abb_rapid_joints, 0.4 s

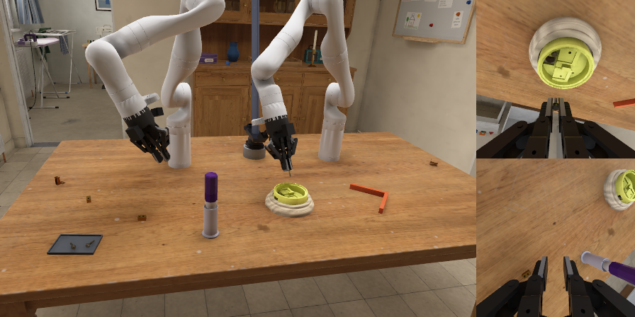R joints 16 39 72 108 -48 89 -139, 407 -396 190, -3 43 -90, 53 77 35, 21. L joints 54 34 -8 98 40 53 67, 423 -9 150, 40 19 -90, -45 89 -1, 7. Camera 1357 -371 578, -90 20 -39, 20 98 4
T_ROB_R: MoveAbsJ [16.4,39.2,71.8,108.4,-47.8,89.3,-138.9], vmax, fine, tool0;
T_ROB_R: g_MoveTo 21.5;
T_ROB_L: MoveAbsJ [53.6,33.7,-8.1,98.5,40.0,53.3,67.0], vmax, fine, tool0;
T_ROB_L: g_MoveTo 7.1;

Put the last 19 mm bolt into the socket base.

T_ROB_R: MoveAbsJ [6.9,40.7,73.2,107.0,-44.4,85.3,-132.2], vmax, fine, tool0;
T_ROB_R: g_MoveTo 21.0;
T_ROB_L: MoveAbsJ [38.2,33.7,-11.5,95.7,21.3,51.9,68.4], vmax, fine, tool0;
T_ROB_L: g_MoveTo 0.0;
